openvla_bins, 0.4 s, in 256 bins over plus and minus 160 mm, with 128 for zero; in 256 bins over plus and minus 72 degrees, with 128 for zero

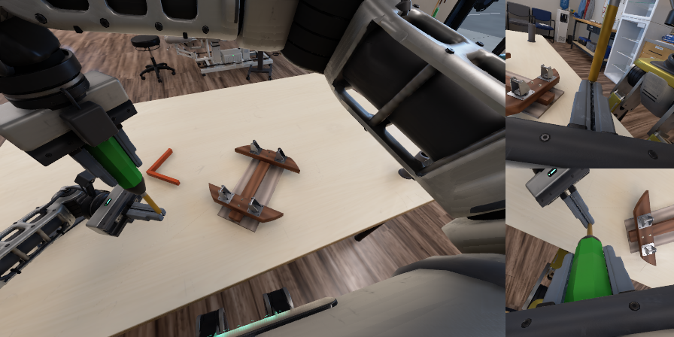R -203 0 278, 0 64 77, 49 -67 56, 33. L -212 102 404, 99 12 -10, -15 76 -64, 2. Base. Head -15 50. Camera 519, 0 -64 -77

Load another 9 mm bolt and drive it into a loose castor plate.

128 130 131 128 134 135 54 128 128 128 128 128 128 0 128 128 128 128 128
